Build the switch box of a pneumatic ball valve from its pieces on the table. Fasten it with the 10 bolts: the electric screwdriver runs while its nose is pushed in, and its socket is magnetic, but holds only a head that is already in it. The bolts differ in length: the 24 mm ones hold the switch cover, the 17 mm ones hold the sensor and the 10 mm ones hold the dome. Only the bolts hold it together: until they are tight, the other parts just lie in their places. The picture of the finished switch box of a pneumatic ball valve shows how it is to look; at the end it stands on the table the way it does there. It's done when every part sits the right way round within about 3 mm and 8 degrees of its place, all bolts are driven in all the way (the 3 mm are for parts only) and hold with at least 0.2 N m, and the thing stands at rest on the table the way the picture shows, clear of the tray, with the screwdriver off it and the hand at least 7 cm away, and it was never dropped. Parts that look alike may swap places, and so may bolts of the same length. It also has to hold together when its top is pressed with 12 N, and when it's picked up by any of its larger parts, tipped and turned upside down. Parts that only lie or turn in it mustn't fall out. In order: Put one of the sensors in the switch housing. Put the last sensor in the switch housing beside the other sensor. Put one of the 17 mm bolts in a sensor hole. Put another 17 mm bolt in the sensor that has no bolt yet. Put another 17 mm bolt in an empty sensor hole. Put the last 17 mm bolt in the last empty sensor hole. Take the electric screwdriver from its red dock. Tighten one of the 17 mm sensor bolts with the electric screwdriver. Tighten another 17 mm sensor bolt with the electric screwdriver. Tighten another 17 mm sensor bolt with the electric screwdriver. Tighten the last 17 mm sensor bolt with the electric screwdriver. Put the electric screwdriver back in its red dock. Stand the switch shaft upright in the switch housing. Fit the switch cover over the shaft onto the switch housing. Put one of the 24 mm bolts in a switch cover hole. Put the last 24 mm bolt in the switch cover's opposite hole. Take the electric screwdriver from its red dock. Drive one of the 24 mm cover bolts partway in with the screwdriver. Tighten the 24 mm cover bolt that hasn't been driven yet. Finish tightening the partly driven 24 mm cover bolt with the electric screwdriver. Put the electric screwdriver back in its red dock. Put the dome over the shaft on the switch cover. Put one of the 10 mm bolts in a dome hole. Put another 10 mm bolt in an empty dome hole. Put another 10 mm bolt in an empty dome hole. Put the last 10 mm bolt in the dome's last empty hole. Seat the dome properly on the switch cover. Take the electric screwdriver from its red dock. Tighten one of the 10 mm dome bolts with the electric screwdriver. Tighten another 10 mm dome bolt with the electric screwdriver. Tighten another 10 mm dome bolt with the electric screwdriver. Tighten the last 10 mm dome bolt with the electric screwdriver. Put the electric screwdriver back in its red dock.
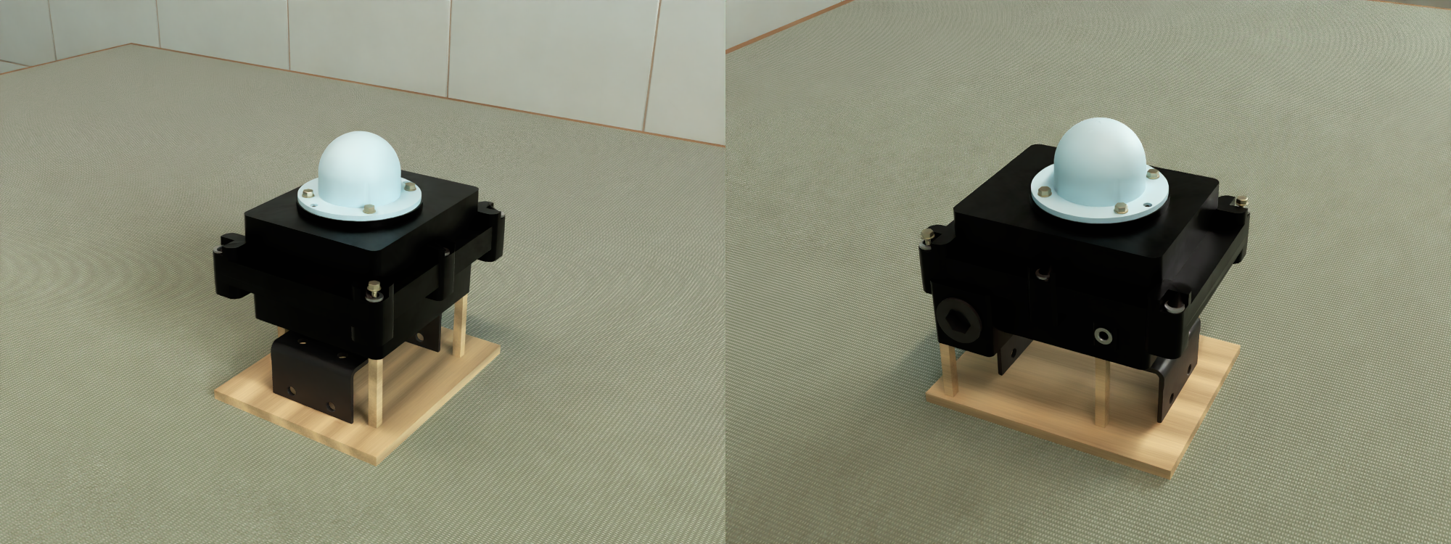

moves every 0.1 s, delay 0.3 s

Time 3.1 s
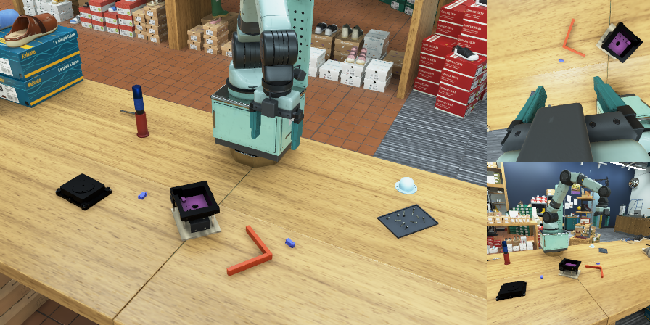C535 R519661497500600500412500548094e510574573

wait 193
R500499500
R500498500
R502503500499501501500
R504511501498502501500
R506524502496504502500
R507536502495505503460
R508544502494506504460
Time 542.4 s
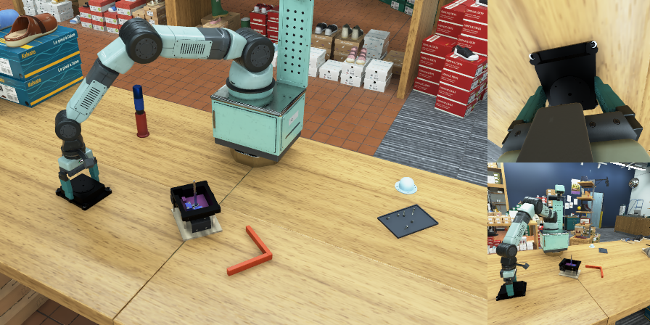C535 R372743557500600500558500582090e428628577

R500500500500500500490
hold
hold
hold
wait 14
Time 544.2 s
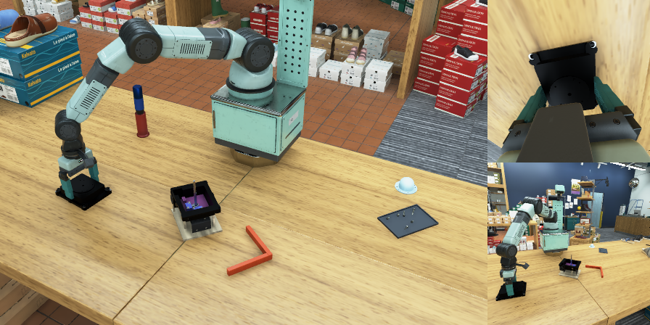C535 R372743557500600500558500582090e428629577

hold
hold
hold
hold
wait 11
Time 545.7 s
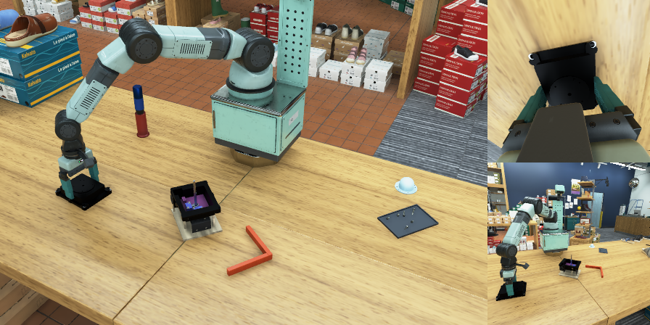C535 R372743557500600500558500582090e428629577

hold
hold
hold
hold
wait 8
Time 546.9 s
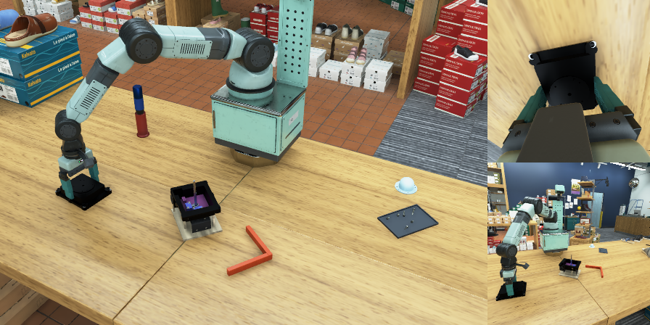C535 R372743557500600500558500582090e428628577

hold
hold
hold
hold
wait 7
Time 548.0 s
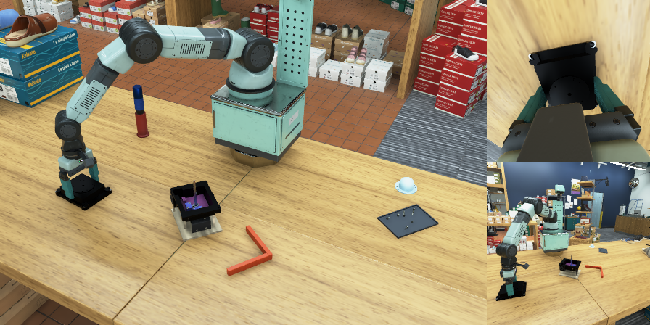C535 R372743557500600500558500582090e428628577

hold
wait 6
R500500500
hold
hold
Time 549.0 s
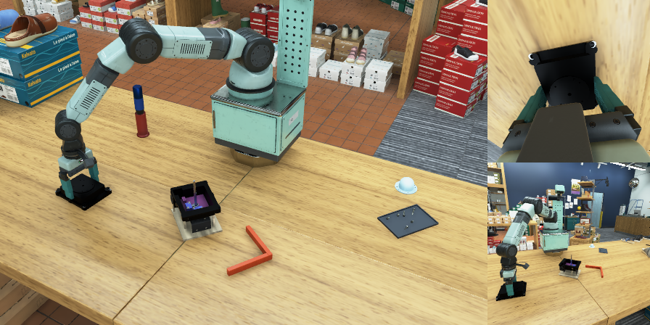C535 R372743557500600500558500582090e428629577

hold
hold
hold
hold
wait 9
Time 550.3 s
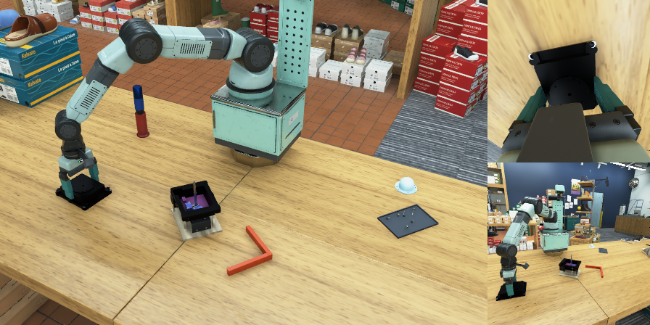C535 R372743557500600500558500582090e428629577

hold
hold
hold
hold
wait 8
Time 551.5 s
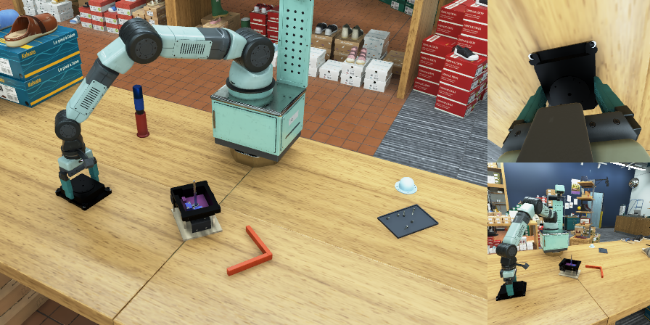C535 R372743557500600500558500582090e428629577

hold
hold
hold
hold
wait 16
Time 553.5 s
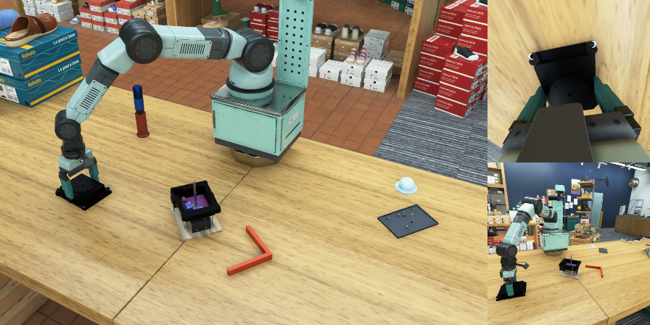C535 R372743557500600500558500582090e428629577

hold
hold
hold
hold
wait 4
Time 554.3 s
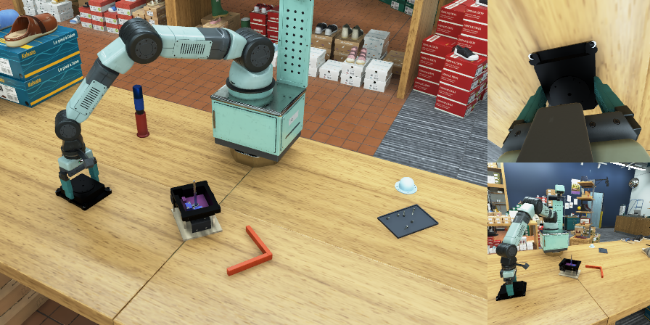C535 R372743557500600500558500582090e428629577

hold
hold
hold
hold
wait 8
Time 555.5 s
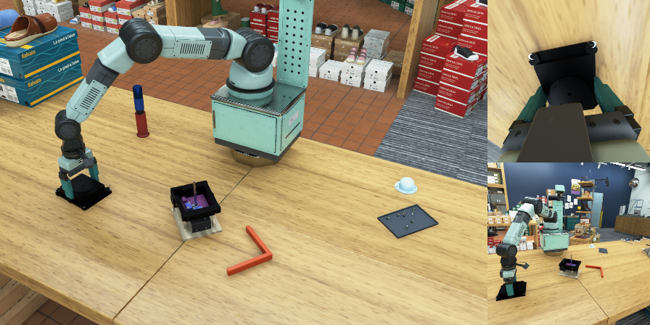C535 R372743557500600500558500582090e428629577

hold
hold
hold
hold
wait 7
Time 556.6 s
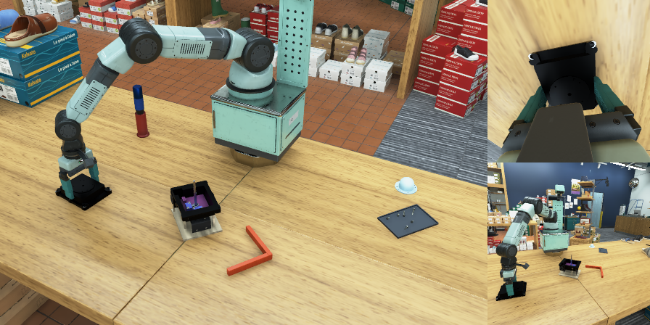C535 R372743557500600500558500582090e428629577

hold
hold
hold
hold
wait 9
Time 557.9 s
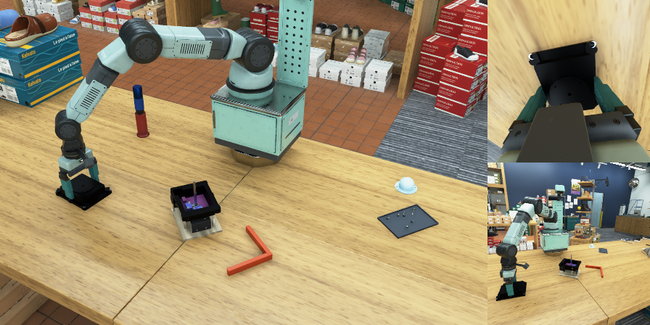C535 R372743557500600500558500582090e428629577

hold
hold
hold
hold
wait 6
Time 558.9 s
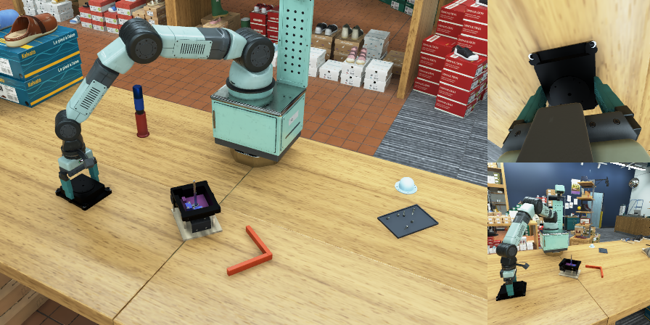C535 R372743557500600500558500582090e428629577

hold
hold
hold
hold
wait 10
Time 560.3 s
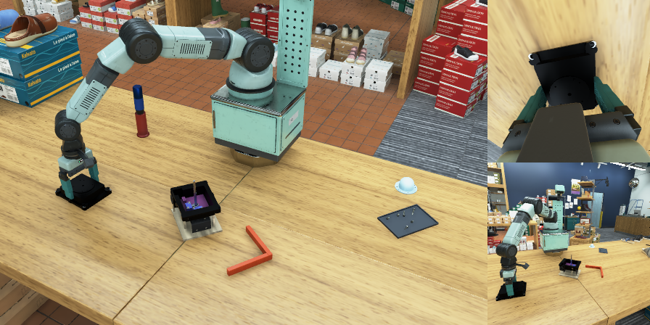C535 R372743557500600500558500582090e428629577

hold
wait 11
R500498500
R500494500
R503485499500501500500
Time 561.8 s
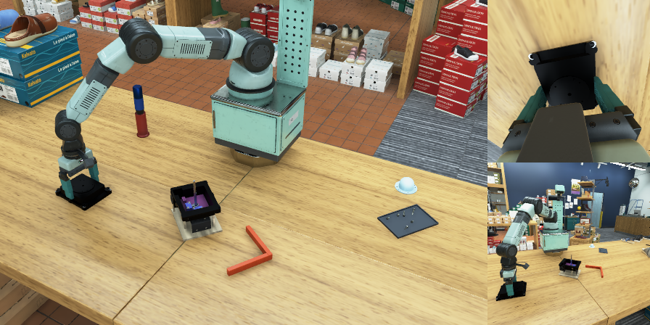C535 R372743557500600500558500582090e428629576

R507477498500502500500
R511467495500504500500
R515459493500505500500
R519453492500506500500
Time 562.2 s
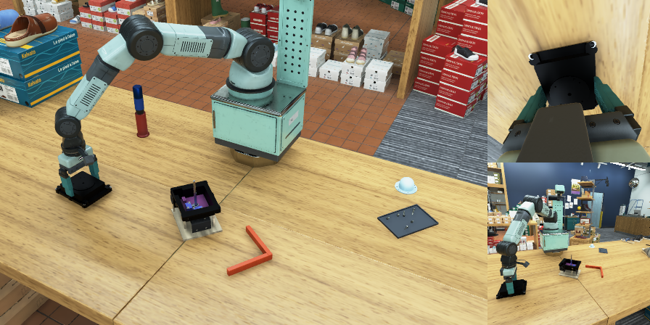C535 R374738557500600500559500581090e430624576

R521454492500507500500
R522454492500507500500
R525455492500507500500
R529461490500507500500
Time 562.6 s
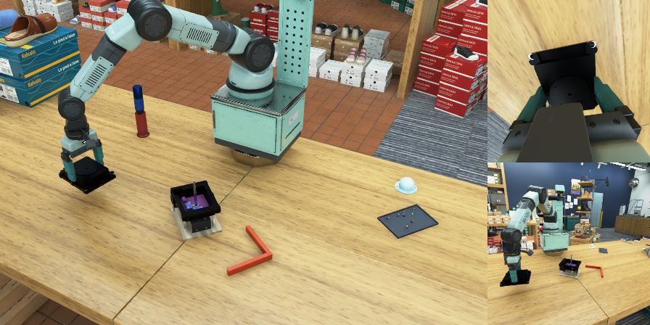C535 R380722554500600500565500576090e436612575

R533469488500507500500
R540481486500507499500
R545490484500507499500
R548495482501507500500
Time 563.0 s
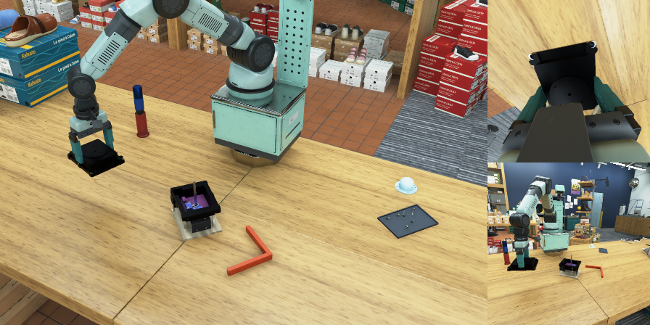C535 R394704549499600500573501568090e452593574

R550497482500508500500
R550499483500508500500
R552501482500507499500
R549500483500507499500
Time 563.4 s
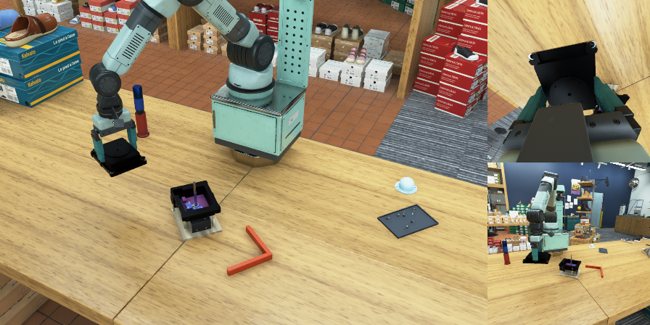C535 R414701542499600500581501559090e466586571

R548499483500507500500
R549499482500508500500
R549499482500507500500
R548500482500507500500
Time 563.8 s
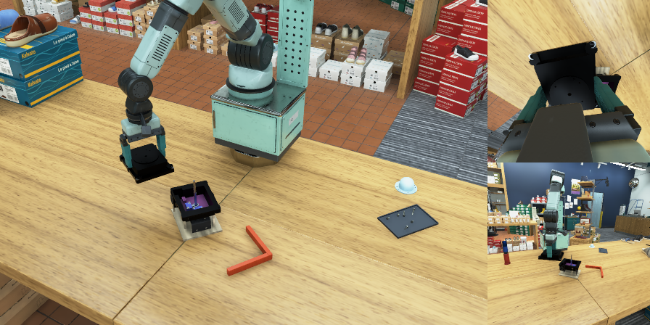C535 R436701535500600500587500550090e479582568

R545503482500507499500
R535506486500506499500
R527510491500504500500
R518513495500502500500
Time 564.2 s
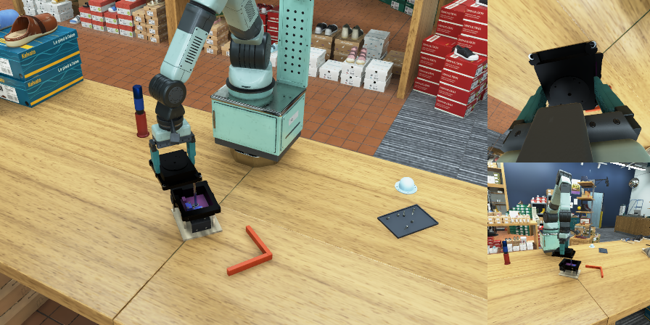C535 R456702527500600500592500539090e492581565

R509515498500501500500
R502512499
R500507500
R499502500
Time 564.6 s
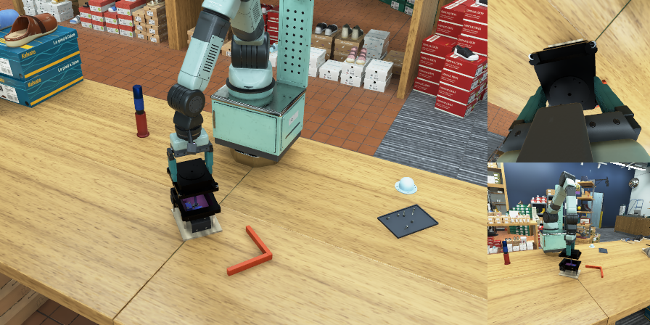C535 R464707524500600500593500536090e495582562

R500500500
hold
hold
hold
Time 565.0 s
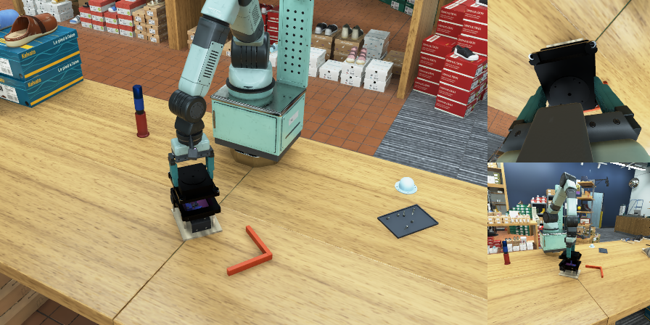C535 R464710524500600500594500535090e494584560

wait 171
R500500500
R500502500
hold
R500500501
R500500501
R499501500
hold
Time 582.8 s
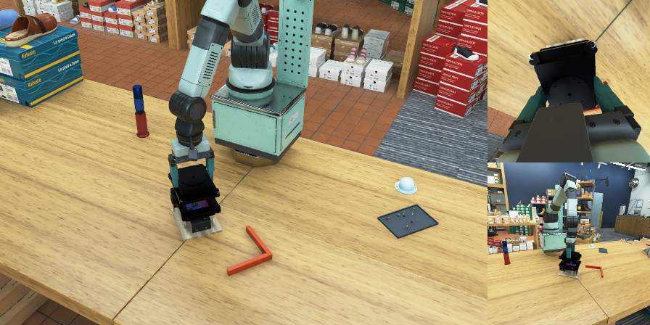C535 R464711524500600500594500535090e494585559

R500501500
R501503501
R500499500
hold
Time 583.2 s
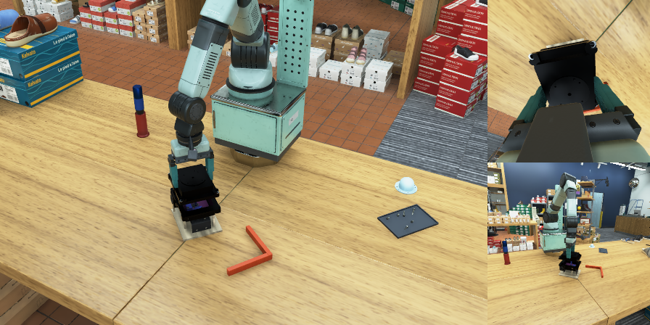C535 R464711524500600500593500536090e494585559

hold
hold
hold
hold
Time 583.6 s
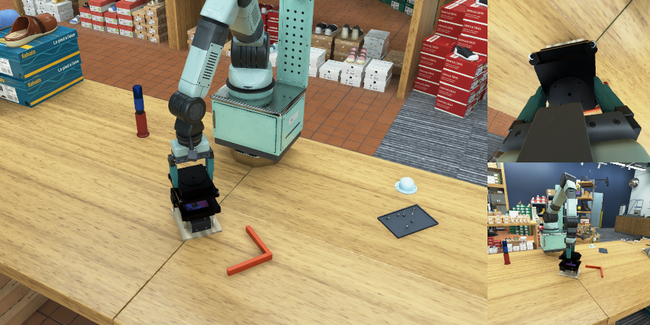C535 R464711524500600500594500535090e494585559

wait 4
R500499501
R500498501
R501497500
R501497500
hold
hold
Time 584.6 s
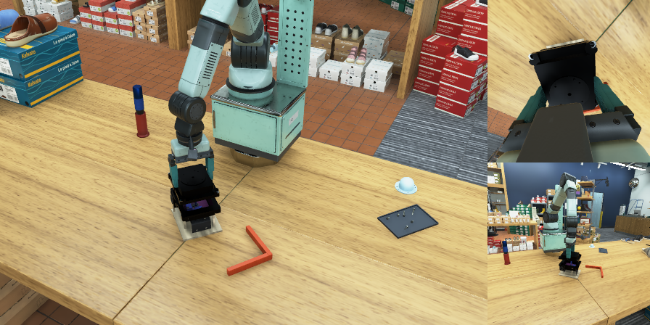C535 R464711525500600500594500535090e494585559

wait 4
R499500500
hold
R500500500
R500501500
R500501500
